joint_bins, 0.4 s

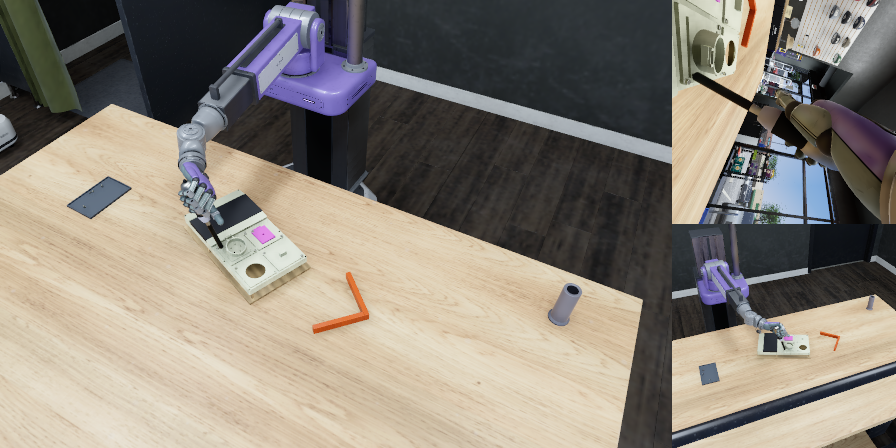R joints -8 87 123 81 -32 -151, 833 209 178, 94 7 -33, 1 97 24, 0, tips 66 95 79, 21 44 87, 5 36 82, -11 35 78, -27 40 74. Torso joints 520. Base. Camera 1409 915 1021, -62 -34 -71, -49 87 1

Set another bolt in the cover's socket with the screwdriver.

132 125 129 146 123 125 0 128 128 128 128 128 128 128 128 127 128 128 128 128 128 128 128 128 128 128
